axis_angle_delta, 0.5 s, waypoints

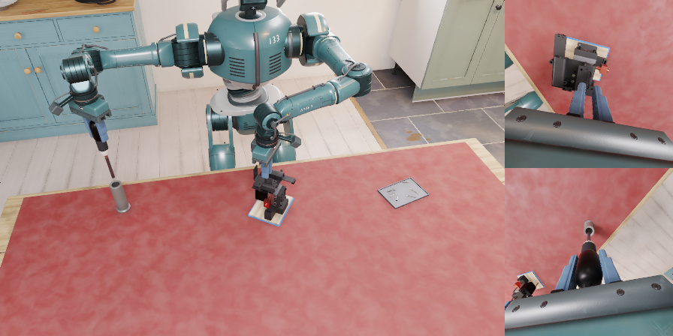R 352 -502 315, 0 0 -100, -65 -76 0, 34. L 450 -26 175, 0 1 -100, 82 -57 0, 13. Base. Camera 1342 -214 1029, -73 12 -68, 17 99 -1

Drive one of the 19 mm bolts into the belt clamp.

right position: 0.0 1.6 0.9; rotation: 0.04 -0.25 0.97 1.0; gripper: 0.0
left position: 0.1 1.1 0.6; rotation: 0.01 0.01 1.00 1.0
